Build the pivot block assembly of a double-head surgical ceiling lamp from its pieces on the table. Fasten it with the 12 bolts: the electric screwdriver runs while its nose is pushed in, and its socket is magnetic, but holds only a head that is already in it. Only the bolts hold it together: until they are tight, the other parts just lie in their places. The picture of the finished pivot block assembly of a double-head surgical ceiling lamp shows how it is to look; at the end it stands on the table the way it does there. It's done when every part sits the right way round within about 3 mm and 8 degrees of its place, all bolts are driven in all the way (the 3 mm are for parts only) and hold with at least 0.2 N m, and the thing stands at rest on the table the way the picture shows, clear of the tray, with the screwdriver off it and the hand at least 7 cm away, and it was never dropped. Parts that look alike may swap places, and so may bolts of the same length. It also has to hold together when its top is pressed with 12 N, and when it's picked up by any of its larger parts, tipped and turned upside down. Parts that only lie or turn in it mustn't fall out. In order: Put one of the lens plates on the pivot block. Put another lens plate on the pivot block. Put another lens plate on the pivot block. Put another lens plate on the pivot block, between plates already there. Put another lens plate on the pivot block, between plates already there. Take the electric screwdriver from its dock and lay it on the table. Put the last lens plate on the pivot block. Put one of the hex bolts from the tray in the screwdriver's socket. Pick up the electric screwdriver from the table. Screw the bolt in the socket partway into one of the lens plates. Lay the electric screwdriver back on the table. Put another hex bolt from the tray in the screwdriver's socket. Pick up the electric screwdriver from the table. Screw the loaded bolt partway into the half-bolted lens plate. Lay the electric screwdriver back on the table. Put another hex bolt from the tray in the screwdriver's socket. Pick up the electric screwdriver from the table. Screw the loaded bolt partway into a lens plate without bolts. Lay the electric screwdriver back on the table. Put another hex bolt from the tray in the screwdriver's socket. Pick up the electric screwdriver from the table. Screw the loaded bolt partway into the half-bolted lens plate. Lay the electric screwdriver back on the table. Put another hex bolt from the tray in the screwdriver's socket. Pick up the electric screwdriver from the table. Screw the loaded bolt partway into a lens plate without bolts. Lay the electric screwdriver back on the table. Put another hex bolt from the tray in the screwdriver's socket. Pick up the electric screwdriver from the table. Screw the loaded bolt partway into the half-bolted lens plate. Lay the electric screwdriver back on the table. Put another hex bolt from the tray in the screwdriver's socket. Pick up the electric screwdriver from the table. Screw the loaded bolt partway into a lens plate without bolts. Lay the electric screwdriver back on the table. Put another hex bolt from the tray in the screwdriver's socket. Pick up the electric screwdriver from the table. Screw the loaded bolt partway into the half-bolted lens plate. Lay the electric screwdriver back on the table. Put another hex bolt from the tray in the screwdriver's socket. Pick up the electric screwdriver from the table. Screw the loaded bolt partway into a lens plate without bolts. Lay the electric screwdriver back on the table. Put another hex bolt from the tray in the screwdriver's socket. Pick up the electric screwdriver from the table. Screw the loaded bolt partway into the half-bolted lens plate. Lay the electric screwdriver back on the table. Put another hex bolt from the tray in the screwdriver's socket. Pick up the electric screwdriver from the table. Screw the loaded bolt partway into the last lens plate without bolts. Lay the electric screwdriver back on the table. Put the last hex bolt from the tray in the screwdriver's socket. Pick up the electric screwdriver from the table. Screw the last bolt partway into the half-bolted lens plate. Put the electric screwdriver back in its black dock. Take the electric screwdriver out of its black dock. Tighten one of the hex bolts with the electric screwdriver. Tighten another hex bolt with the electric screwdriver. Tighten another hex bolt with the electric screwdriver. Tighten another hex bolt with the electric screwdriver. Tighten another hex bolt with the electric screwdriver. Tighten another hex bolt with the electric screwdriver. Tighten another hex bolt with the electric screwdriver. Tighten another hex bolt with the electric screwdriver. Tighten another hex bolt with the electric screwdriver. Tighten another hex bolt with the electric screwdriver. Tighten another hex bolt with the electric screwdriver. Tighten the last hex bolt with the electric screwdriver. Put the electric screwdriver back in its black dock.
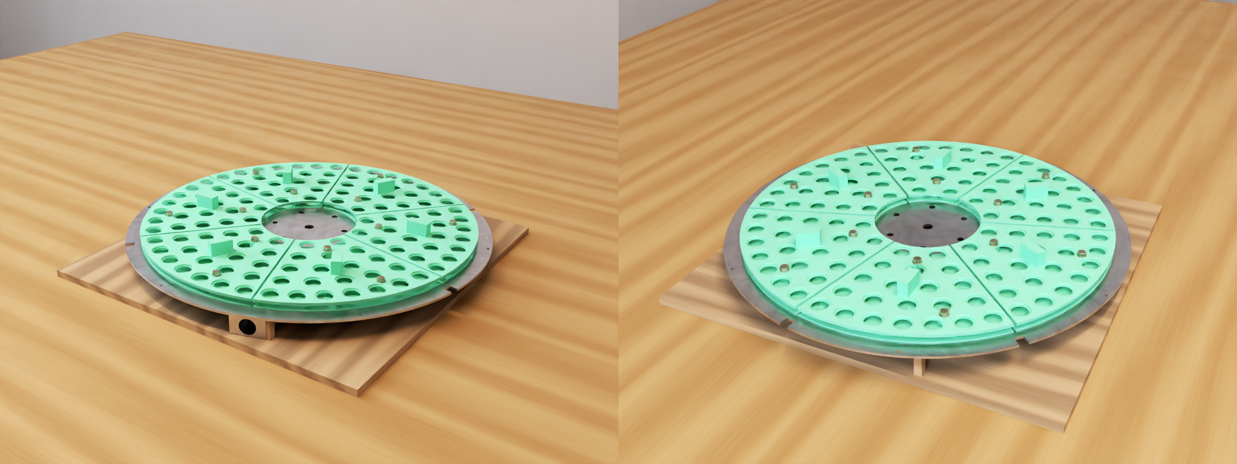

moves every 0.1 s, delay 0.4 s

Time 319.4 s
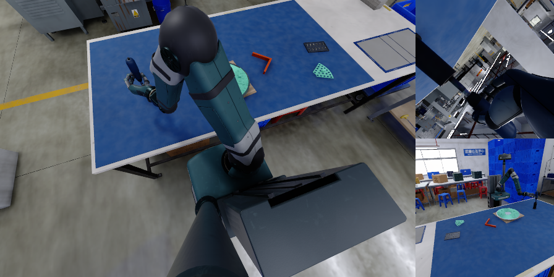C569 R418621378474501597403500474024t516528624i521567625m504566625e493539308

hold
hold
hold
hold
